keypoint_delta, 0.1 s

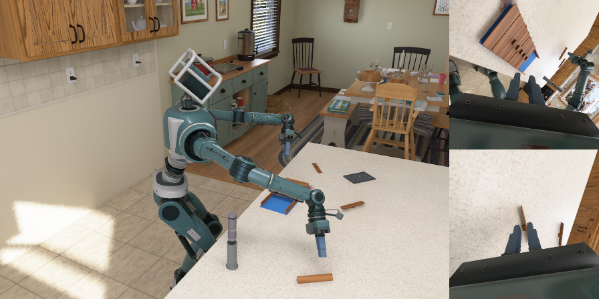R 359 906 1148, 8 79 -60, 10 -61 -79, 14. L 326 807 1847, -11 68 -72, 13 -71 -69, 17. Base. Camera 985, 0 39 92, 100 0 0

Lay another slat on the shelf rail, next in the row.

R499509495500499499500499499 B500500500
